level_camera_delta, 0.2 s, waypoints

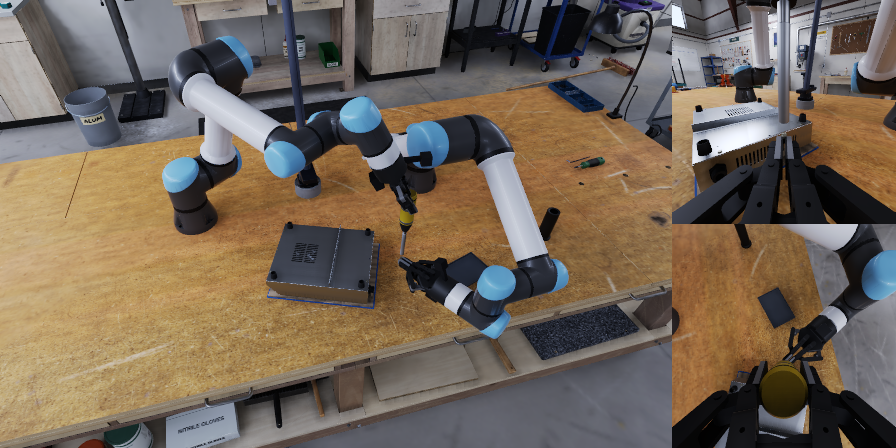R 169 667 783, 47 88 3, 5 1 -100, 36. L 185 891 769, -71 -1 70, 70 0 71, 3. Camera 999, -1 69 73, 100 2 0

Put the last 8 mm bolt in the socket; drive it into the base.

R499500499500500500490 L500500500500500500501
